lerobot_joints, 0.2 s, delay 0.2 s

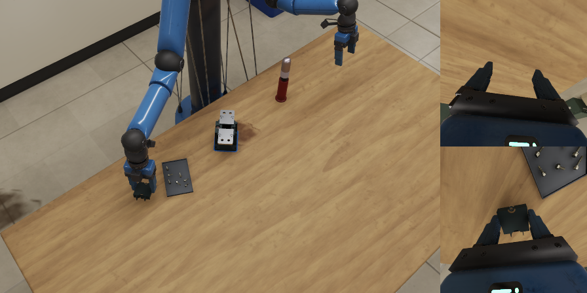R joints 57 24 64 3 -80 -8, 379 -652 60, 13 -9 -99, 76 65 3, 59. L joints 12 -3 117 0 -102 -2, 443 290 157, 21 4 -98, -17 99 0, 85. Torso joints 742. Base. Camera 1140 -924 1359, -45 37 -81, 63 77 -1
{"right_j1.pos": 56.8, "right_j2.pos": 23.6, "right_j3.pos": 64.4, "right_j4.pos": 3.1, "right_j5.pos": -79.7, "right_j6.pos": -7.6, "right_grip.pos": 63, "left_j1.pos": 11.8, "left_j2.pos": -3.0, "left_j3.pos": 116.6, "left_j4.pos": 0.2, "left_j5.pos": -101.6, "left_j6.pos": -1.9, "left_grip.pos": 91, "t1.pos": 742.3, "forward.pos": 0.0, "left.pos": 0.0, "turn_left.pos": 0.0}

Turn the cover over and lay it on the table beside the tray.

{"right_j1.pos": 57.3, "right_j2.pos": 29.1, "right_j3.pos": 50.0, "right_j4.pos": 1.4, "right_j5.pos": -72.8, "right_j6.pos": -7.5, "right_grip.pos": 53, "left_j1.pos": 11.7, "left_j2.pos": -3.1, "left_j3.pos": 116.6, "left_j4.pos": 0.2, "left_j5.pos": -101.6, "left_j6.pos": -1.9, "left_grip.pos": 84, "t1.pos": 742.3, "forward.pos": 0.0, "left.pos": 0.0, "turn_left.pos": 0.0}
